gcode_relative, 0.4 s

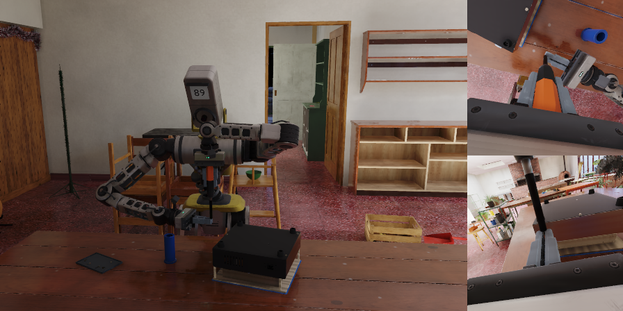R 298 31 131, 18 98 -1, 98 -18 0, 3. L 298 40 283, 0 1 -100, 2 -100 -1, 27. Base. Camera 1741 262 702, -97 -9 -21, -9 100 -1

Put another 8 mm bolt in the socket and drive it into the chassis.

T1 G91 G1 X0.0 Y0.0 Z0.0 A-0.2 B0.1 C0.0 S17.7
T2 G91 G1 X0.1 Y0.1 Z0.6 A0.0 B0.0 C0.0 S7.5
